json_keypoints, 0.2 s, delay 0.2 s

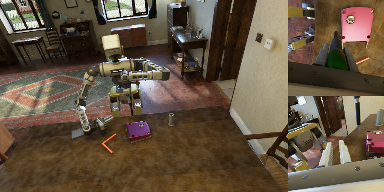R 348 -104 116, -55 84 -3, 84 55 0, 17. L 348 73 268, 0 0 -100, 100 -9 0, 34. Base. Camera 1372 162 987, -82 2 -57, 10 99 -11
{"right": {"points": [413.9, -204.8, 119.3, 333.0, -114.3, 116.3, 363.9, -94.2, 116.2]}, "left": {"points": [347.8, 72.7, 388.2, 375.2, 70.6, 268.3, 321.2, 75.5, 268.2]}, "base": [0.0, 0.0, 0.000]}

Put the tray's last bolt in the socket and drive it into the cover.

{"right": {"points": [413.6, -204.3, 119.3, 332.6, -113.9, 116.4, 363.5, -93.8, 116.2]}, "left": {"points": [369.9, 147.5, 370.3, 392.3, 146.2, 250.4, 348.3, 150.1, 250.3]}, "base": [0.1, -0.1, 0.000]}
